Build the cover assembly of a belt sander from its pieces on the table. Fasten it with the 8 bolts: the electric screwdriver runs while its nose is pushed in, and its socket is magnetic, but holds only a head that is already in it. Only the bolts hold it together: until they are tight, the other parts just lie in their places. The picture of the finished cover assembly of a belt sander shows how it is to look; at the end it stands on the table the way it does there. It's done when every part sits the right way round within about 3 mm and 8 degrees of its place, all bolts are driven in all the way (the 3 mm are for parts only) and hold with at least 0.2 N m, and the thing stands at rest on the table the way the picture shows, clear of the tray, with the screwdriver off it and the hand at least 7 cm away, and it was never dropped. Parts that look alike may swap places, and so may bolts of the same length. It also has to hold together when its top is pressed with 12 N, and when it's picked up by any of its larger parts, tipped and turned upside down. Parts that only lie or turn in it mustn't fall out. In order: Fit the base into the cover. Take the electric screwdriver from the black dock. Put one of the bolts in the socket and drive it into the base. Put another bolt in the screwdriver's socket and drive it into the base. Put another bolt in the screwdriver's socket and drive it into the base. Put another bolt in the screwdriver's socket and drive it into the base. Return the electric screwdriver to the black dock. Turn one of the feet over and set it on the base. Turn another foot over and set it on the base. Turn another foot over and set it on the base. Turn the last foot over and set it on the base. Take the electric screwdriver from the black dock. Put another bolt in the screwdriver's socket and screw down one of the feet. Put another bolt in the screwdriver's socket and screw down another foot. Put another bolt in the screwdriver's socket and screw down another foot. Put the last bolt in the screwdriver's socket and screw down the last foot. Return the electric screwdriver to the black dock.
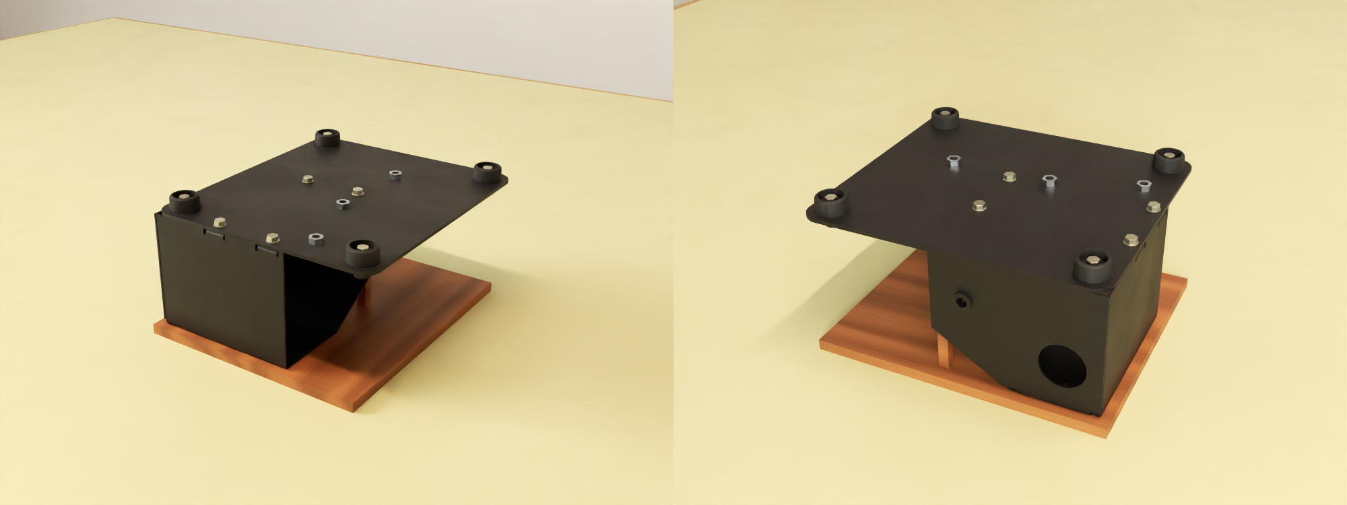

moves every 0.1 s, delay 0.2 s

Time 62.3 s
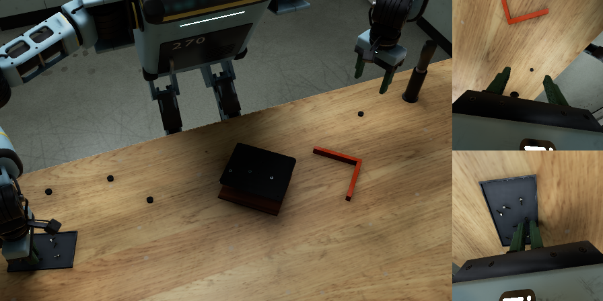C550 R390752380499600501519501402011e365682452 L594711480500600500434500575069e627668550

L540489530500509500496
L540488530501508500500
L540487530501508499500
R500500500 L540487530500507499500
L539488530500506500497
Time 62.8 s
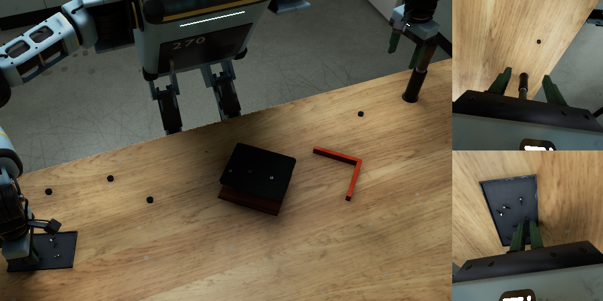C550 R390752380499600501518501402011e365682452 L617705497500600500448500585065e626672570

L537490527500505500500
L532491523501504500500
L524493518
L516495512
L508498506500500499500
